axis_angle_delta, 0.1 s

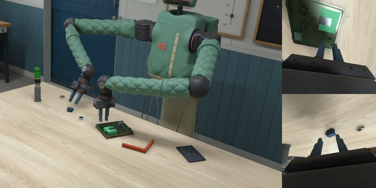R 621 -368 58, 58 -3 -82, 5 100 0, 43. L 703 -53 72, 0 1 -100, 90 -44 0, 24. Base. Camera 2083 1066 898, -79 -51 -35, -57 82 9

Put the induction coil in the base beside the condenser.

right position: 0.1 0.1 0.1; rotation: -0.35 0.92 0.19 1.3
left position: 0.0 0.0 0.0; rotation: -0.51 -0.85 0.14 0.1
base: 0.0 0.0 0.0
